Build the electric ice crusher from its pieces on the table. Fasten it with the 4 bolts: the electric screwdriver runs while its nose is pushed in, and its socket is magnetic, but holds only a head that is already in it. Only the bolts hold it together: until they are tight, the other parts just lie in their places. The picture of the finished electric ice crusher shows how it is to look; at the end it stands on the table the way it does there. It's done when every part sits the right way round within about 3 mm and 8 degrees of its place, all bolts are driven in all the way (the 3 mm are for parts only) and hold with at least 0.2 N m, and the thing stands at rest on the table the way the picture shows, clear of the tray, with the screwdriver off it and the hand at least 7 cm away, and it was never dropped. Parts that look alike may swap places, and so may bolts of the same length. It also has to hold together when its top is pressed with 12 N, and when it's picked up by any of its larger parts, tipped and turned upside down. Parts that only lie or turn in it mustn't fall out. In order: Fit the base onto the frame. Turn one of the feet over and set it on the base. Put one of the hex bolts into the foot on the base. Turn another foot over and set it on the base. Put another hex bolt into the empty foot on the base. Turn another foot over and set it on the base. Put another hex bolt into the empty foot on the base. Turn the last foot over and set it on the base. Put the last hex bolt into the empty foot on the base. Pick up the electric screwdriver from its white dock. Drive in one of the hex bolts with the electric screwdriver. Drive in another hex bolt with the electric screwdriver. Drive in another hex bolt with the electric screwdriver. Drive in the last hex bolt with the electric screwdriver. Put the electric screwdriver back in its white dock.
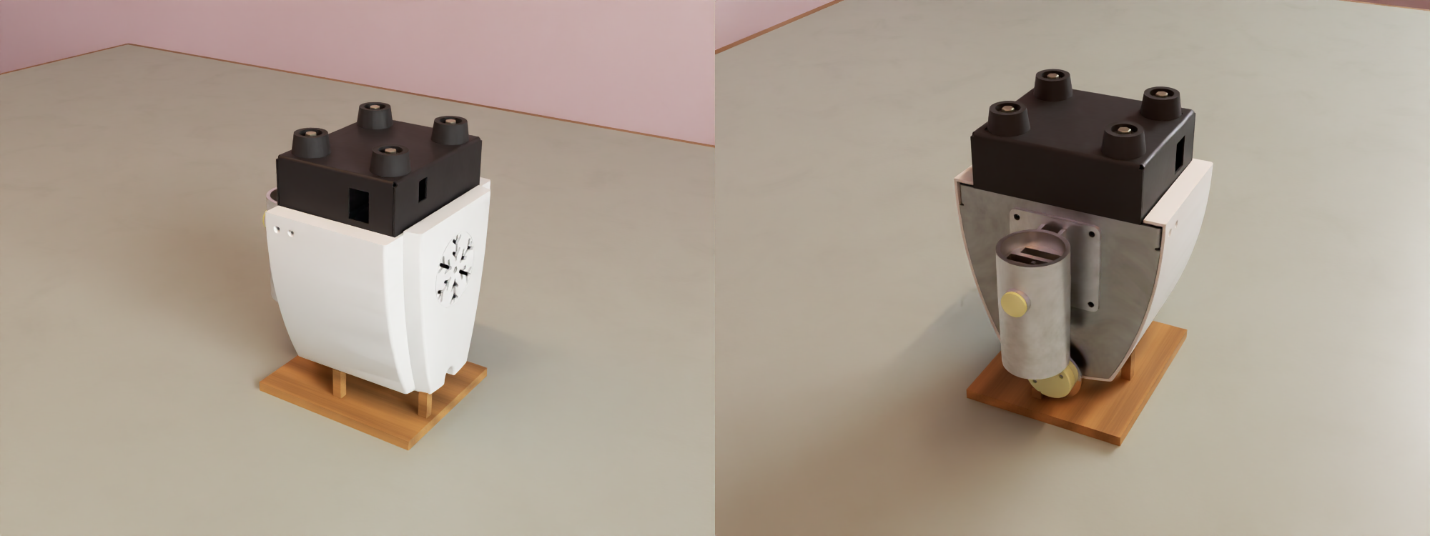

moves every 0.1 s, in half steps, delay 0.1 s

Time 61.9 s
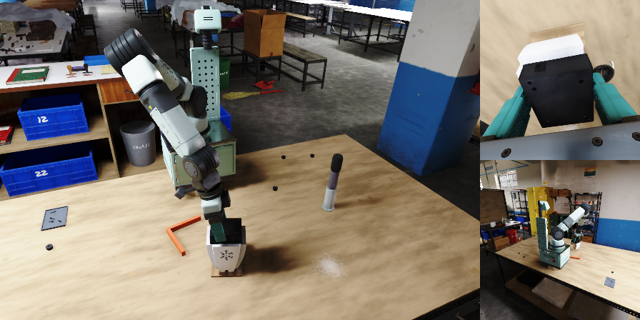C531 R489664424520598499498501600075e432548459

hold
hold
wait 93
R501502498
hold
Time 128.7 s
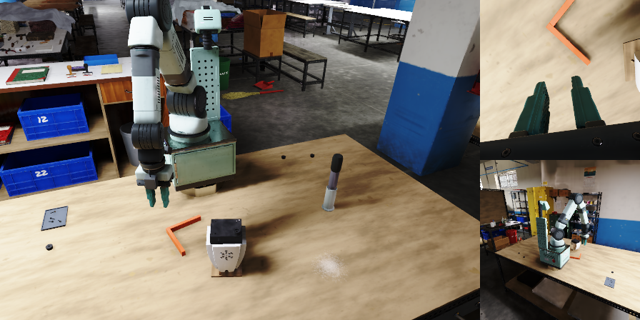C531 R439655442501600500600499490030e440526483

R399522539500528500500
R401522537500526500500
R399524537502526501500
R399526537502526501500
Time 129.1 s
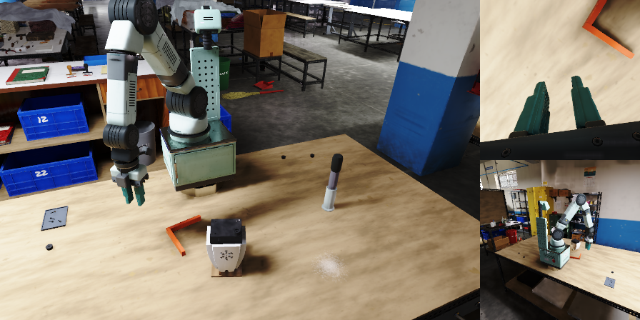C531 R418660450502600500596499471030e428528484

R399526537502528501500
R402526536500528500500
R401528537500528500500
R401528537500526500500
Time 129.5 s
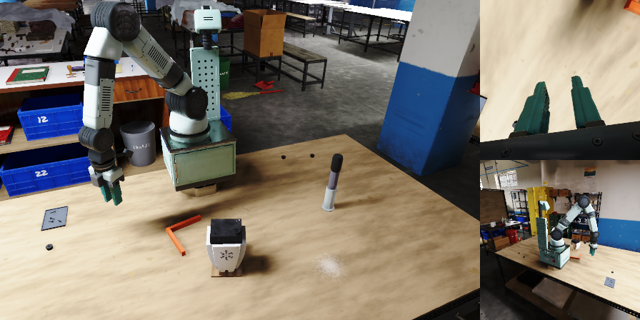C531 R397665458502600501588499452030e415533486

R399526539502526501500
R399528539502528501500
R403530538500526500500e436538525
R403532538500526500500
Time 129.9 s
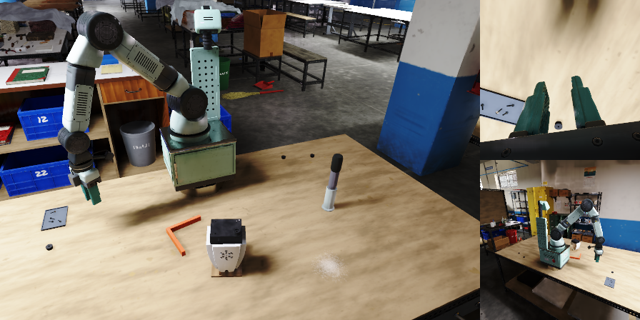C531 R376671466503600501577499436030e402539490

R404530534502526501500
R404532534502528501500
R402534536502528501500
R406536537499528502500
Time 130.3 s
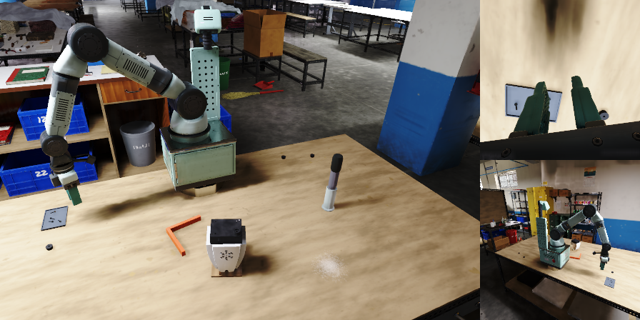C531 R356678474503600502563499423030e389549494

R413538535499526502500
R424538530500524500500
R436536525502520501500
R458530515502512501500
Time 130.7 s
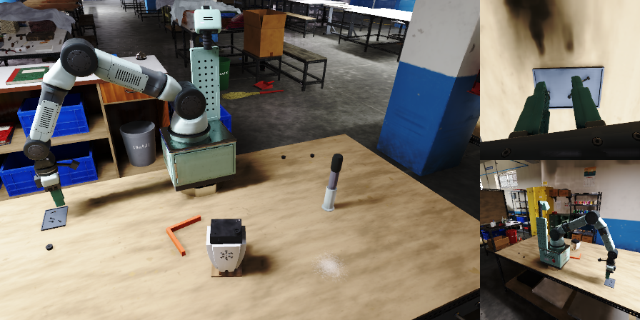C531 R338686481504600501547499412030e379560498

R477524508499508502500
R489516503
R496510501
hold
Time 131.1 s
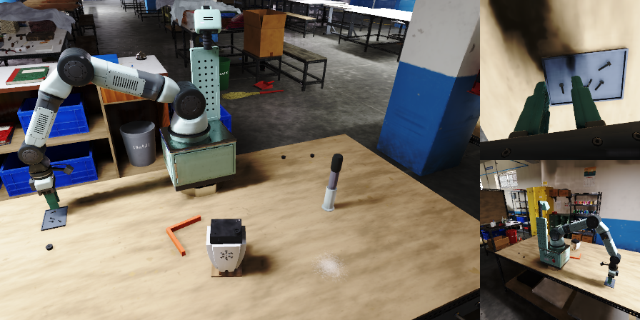C531 R331691483503600501541500409030e375567499

R500502500
hold
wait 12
R500500500500500500482
R500502500
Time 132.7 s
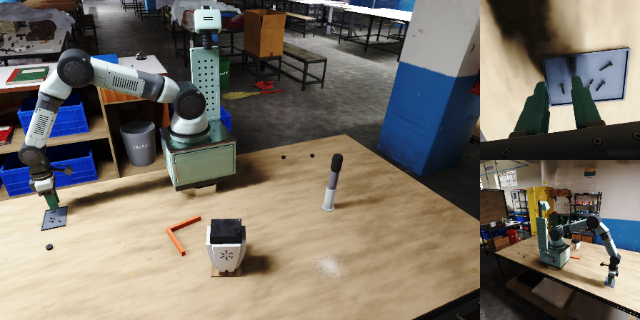C531 R331691483503600501541500409030e375567498

R500506500
R501512498
R502518499
R502520499500498500500
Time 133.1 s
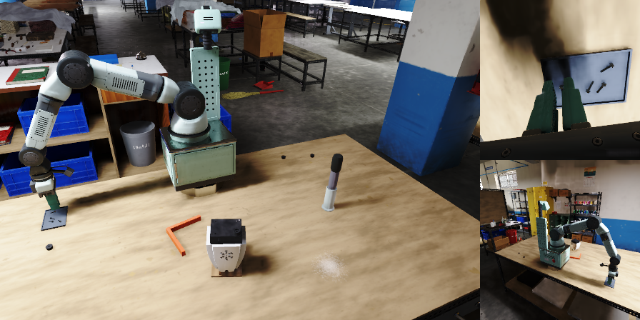C531 R331693483503600501541500409012e375568498

R502518501
R502512501
R502508501
R502504501
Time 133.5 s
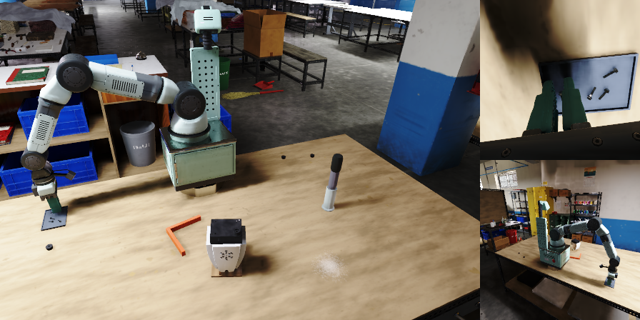C531 R332696483503600501542500409012e374571498

hold
R500502500
hold
hold
hold
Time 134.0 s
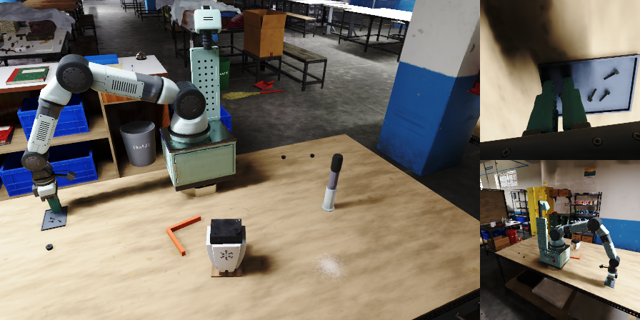C531 R332697483503600501542500409012e374571498

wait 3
R500502500
R500504500
hold
R500502500
R500502500
R500504500
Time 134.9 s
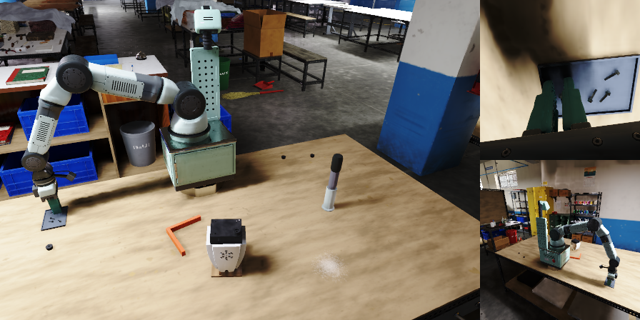C531 R332698483503600501542500409012e374572498

R500504500
hold
R500500500
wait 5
R500500500500500500497
hold
hold
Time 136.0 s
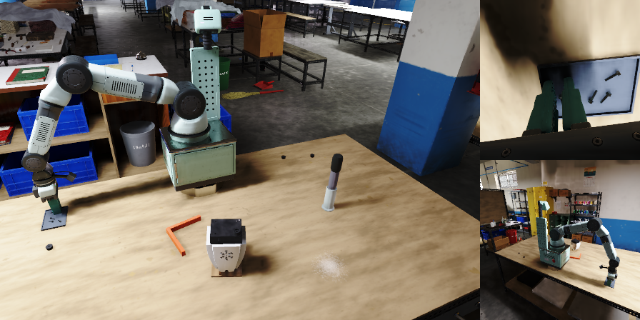C531 R332698483503600501542500409012e373572498

R500500500500498500497
R500500500500498500497
hold
hold
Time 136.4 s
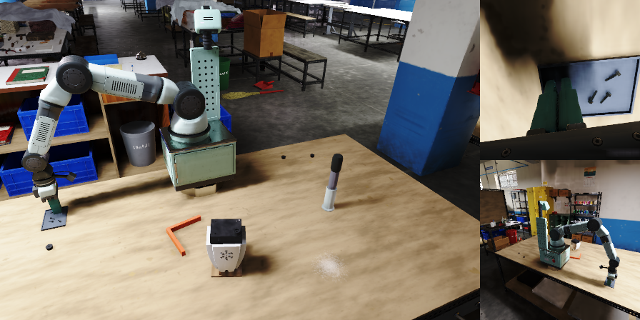C531 R332698483503600501543500410006e373572498

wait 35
R502490499
R507478496
R526464491501500498500
R547452483
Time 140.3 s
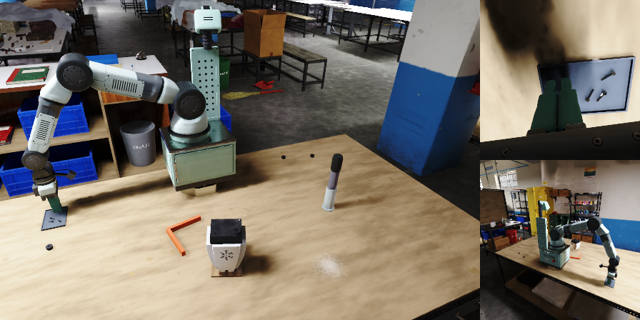C531 R333695483503600501543500410006e374570498

R570448475504502493500
R586448471506502485500
R597450468508500479500
R597452468509500476500
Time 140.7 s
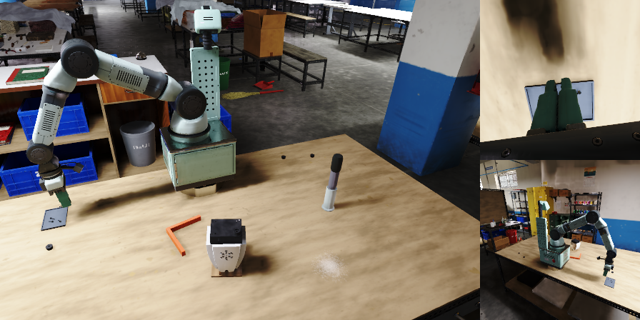C531 R348684477510599504542500409006e382559494

R600454465512500474500
R598458466512502474500
R600460465510502474500
R603458464510502474500
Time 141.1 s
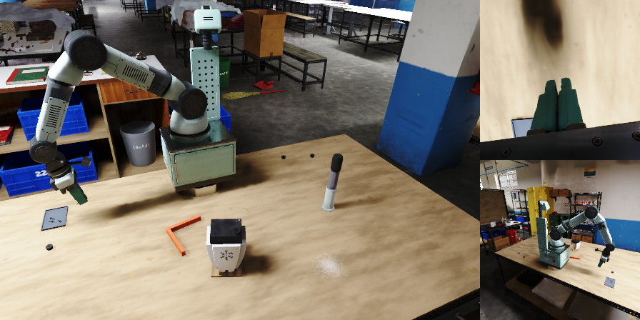C531 R369675470527596511541499409006e390552488

R603458464512500474500
R601460463512500474500
R601460463510502474500
R599460463510502474500
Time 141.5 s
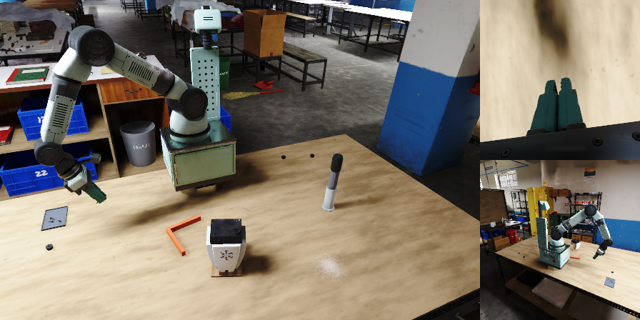C531 R390666462544588518541499409006e398548483

R600462465512500474500
R598466464512500474500e515502484
R601466463510502474500
R597466462510502474500
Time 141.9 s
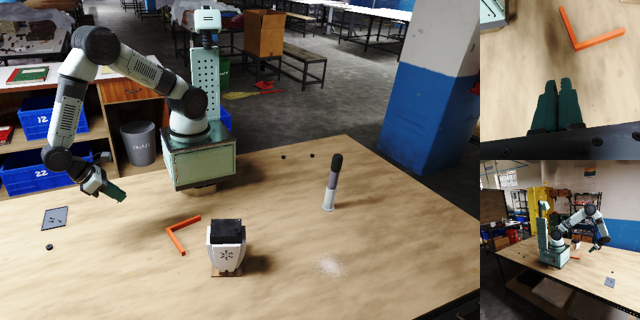C531 R411659455559577525540499408006e402546479

R597468462512500474500
R597470462512500474500
R599470463510502474500
R597470462509502476500
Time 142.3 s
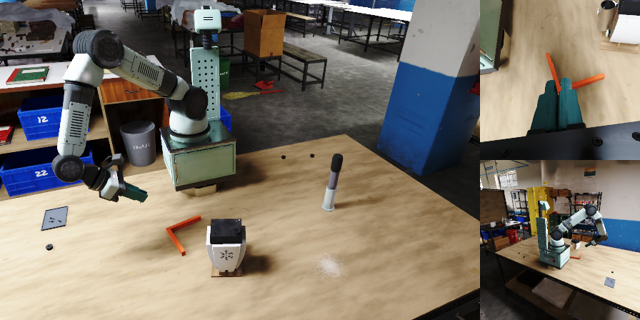C531 R432652447572563530539499408006e406548474

R597472462511502476500
R601474461512500474500
R601478461510500474500
R599482461510502474500
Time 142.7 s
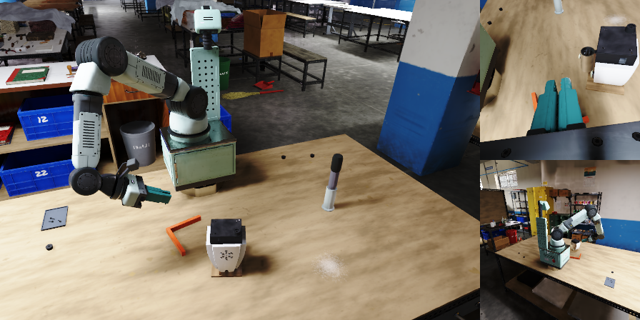C531 R452646439582547534539499408006e410552467

R601486461512502474500
R601490461512502474500
R599498463511500476500
R594506465509502476500e514564458
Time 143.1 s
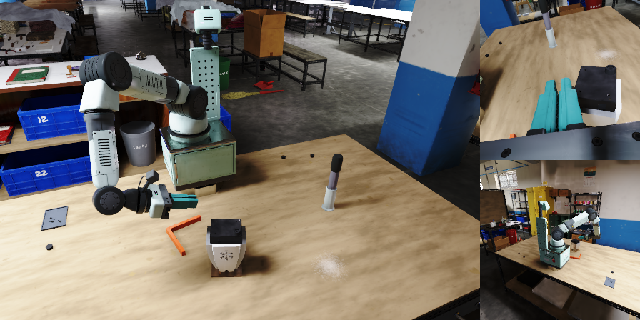C531 R473643430589528536538500407006e414561459

R581512472509502478500
R560518480507502483500
R541520489505500489500
R528518496
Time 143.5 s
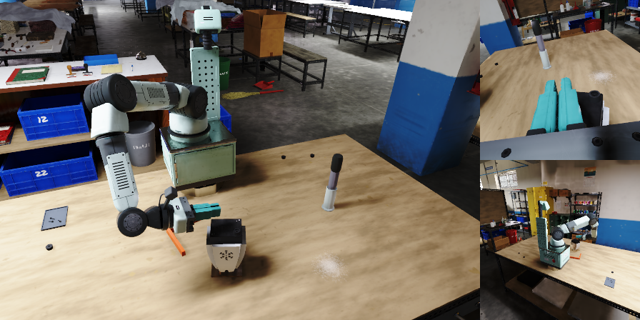C531 R489646425592513538538500407006e417573451

R515512498501502498500
R508508500
hold
hold
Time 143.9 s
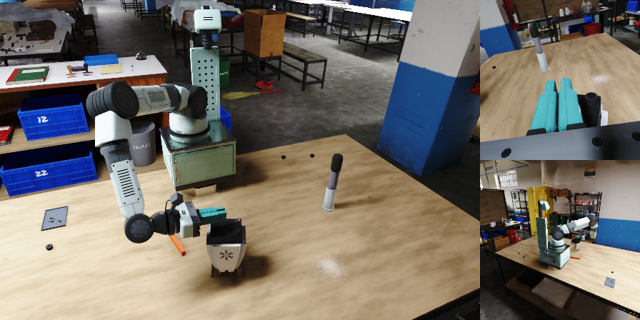C531 R492649425592511537537500407006e419577449

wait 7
R502500499
R508500494
R515500490
R519500487
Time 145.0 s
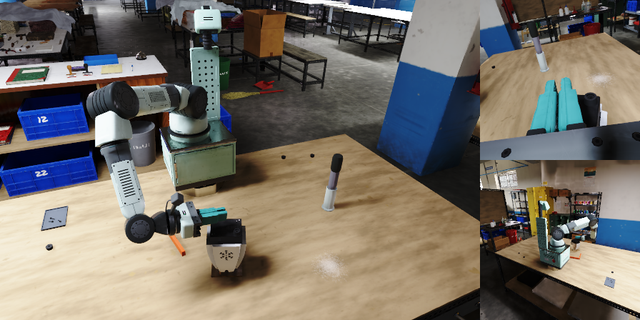C531 R493649424592511537537500407006e419577448

R522502483
R522504482
R524504484
R521506485
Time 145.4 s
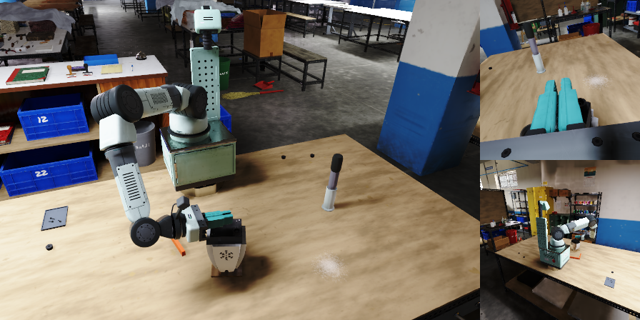C531 R497649421592511537537500407006e422579446

R519508487
R512508489
R509508492
R506508495
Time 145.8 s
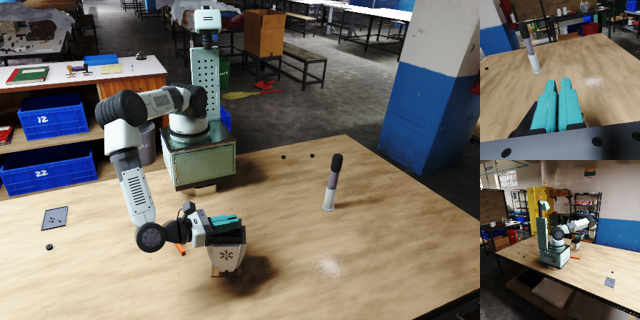C531 R501650418592511537537500407006e425582445

hold
R500504500
R500502500
hold
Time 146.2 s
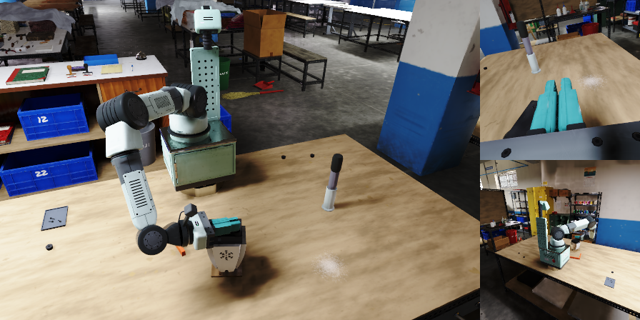C531 R501652418592511537537500407006e425583444

hold
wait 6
R500502500
hold
R502502501
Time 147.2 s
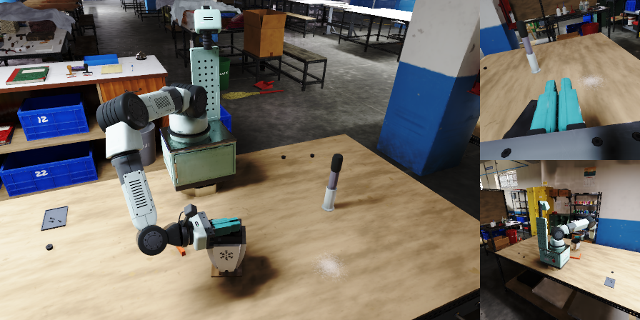C531 R501652417592511537537500407006e426583444

R502502501
hold
R500502500
R498502499
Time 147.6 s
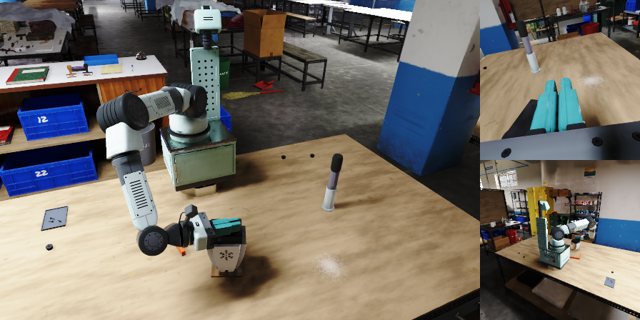C531 R502652418592511537537500407006e426584444

R498502499
R498502499
R501502498
hold
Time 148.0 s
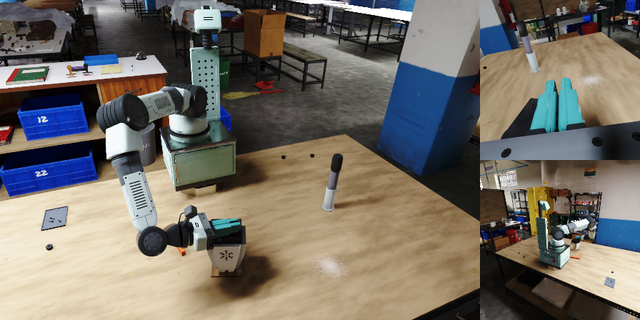C531 R501653417592511537537500407006e426584444

R502502499
R502502501
R501502502
R499502502
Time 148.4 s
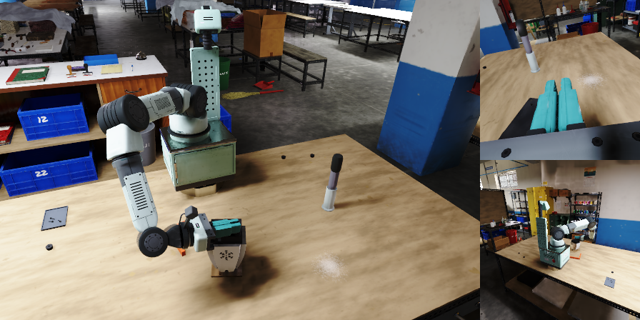C531 R502653417592511537537500407006e426584444

R498502499
hold
hold
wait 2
Re518494497
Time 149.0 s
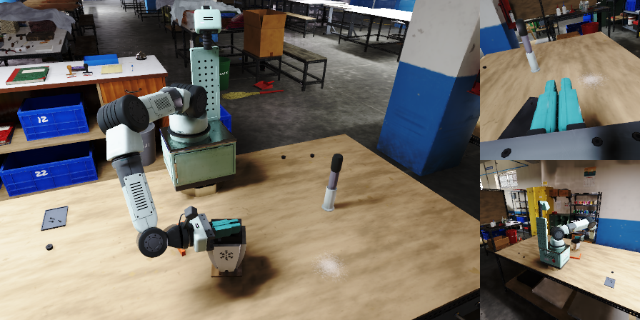C531 R501653417592511537537500407006e426585444

hold
hold
hold
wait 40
R500500500500500500514
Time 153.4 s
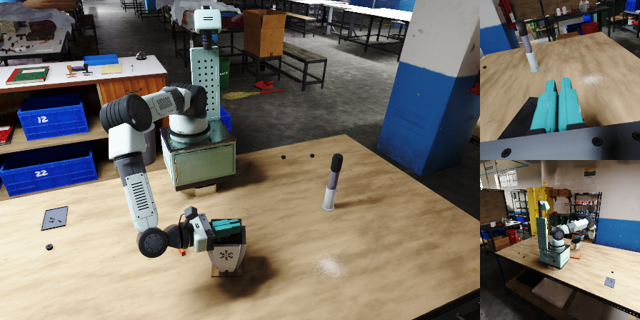C531 R501653417592511537537500407006e428584443

hold
hold
hold
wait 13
R500496500
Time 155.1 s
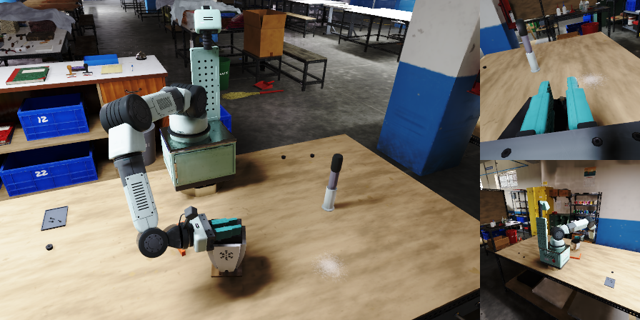C531 R501653417592511537537500407020e428584443

R498486501
R483474501500500500516
R461464505498498501500
R435466508493496504500
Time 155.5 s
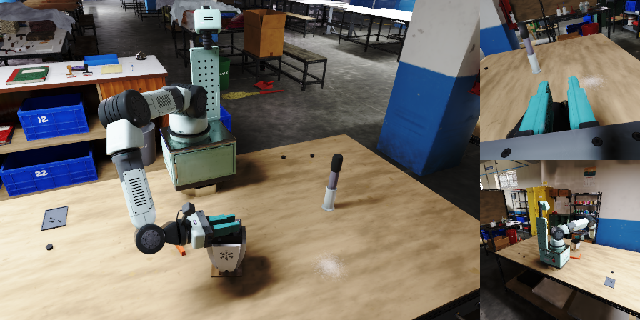C531 R499650418592511537537500407030e427581444

R410478509485494508500
R399494510478490512500
R395502510473486515500
R393510510468482518500
